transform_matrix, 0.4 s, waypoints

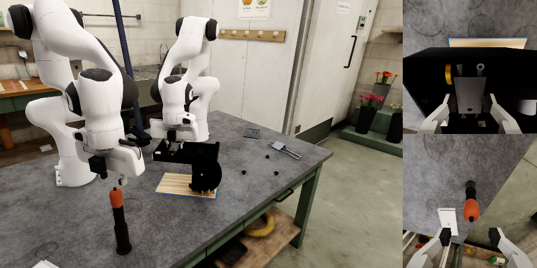R 561 -369 270, 0 0 -100, 91 42 0, 56. L 372 -33 189, 2 -1 -100, 76 65 1, 36. Camera 1133 -550 649, -69 60 -41, 65 76 2
right matrix: -0.419 0.908 -0.003 0.561 0.908 0.419 -0.002 -0.369 0.000 -0.003 -1.000 0.270; gripper: 0.056
left matrix: -0.650 0.759 0.018 0.372 0.759 0.651 -0.010 -0.033 -0.019 0.007 -1.000 0.189; gripper: 0.036

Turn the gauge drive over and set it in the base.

right matrix: -0.419 0.908 -0.003 0.561 0.908 0.419 -0.001 -0.369 0.000 -0.003 -1.000 0.270
left matrix: -0.651 0.759 0.017 0.373 0.759 0.651 -0.010 -0.033 -0.018 0.007 -1.000 0.185; gripper: 0.027
